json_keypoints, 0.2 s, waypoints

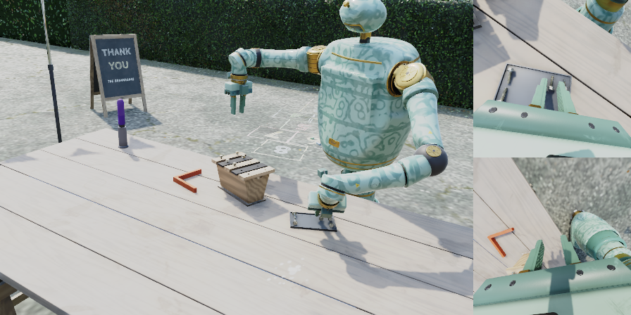R 418 -309 236, 0 0 -100, -99 -17 0, 34. L 400 247 34, -37 -53 -76, -82 58 0, 21. Base. Camera 1235 1123 692, -46 -80 -38, -87 48 4
{"right": {"points": [418.5, -308.3, 355.9, 444.8, -304.0, 235.9, 392.0, -313.3, 235.9]}, "left": {"points": [444.5, 311.0, 125.3, 383.0, 258.7, 34.2, 416.3, 235.4, 34.2]}, "base": [0.0, 0.0, 0.000]}

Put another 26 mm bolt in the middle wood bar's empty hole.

{"right": {"points": [418.4, -308.4, 355.9, 444.7, -304.2, 235.8, 392.0, -313.4, 235.9]}, "left": {"points": [444.7, 311.6, 119.4, 383.3, 259.4, 28.3, 416.5, 236.1, 28.3]}}
